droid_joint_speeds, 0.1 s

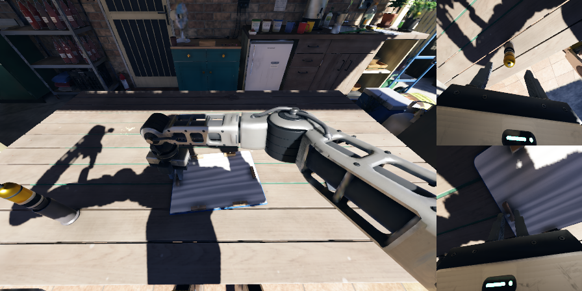R joints 76 -14 -96 66 -101 83 87, 384 150 44, 0 0 -100, -9 -100 0, 21. L joints 123 105 -98 120 -85 115 -27, 257 461 241, -1 0 -100, -69 -72 0, 68. Torso joints 369. Base. Head 1 47. Camera 120 1 481, 68 1 -73, 2 -100 0

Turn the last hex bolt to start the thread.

[0.07, 0.02, -0.08, 0.03, 0.12, -0.07, -2.02, 0.81, 0.00, 0.00, 0.00, 0.00, 0.00, 0.00, 0.00, 0.38, 0.000, 0.000, 0.000, 0.00, 0.00, 0.00]
